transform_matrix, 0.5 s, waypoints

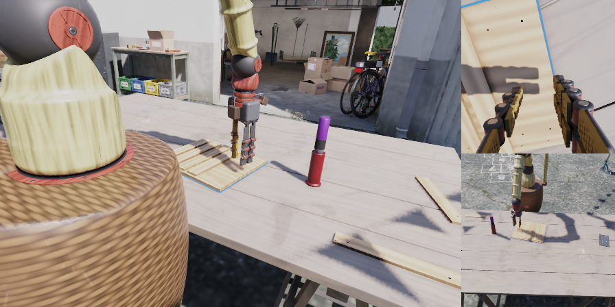R 520 -75 68, 0 0 -100, -38 -93 0, 41. Base. Camera -223 -411 437, 82 41 -41, 46 -89 4
matrix: 0.926 -0.378 -0.001 0.520 -0.378 -0.926 0.003 -0.075 -0.002 -0.003 -1.000 0.068; gripper: 0.041
base: 0.000 0.000 0.000

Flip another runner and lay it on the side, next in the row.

matrix: 0.809 -0.587 -0.005 0.456 -0.587 -0.809 -0.003 -0.183 -0.002 0.006 -1.000 0.071
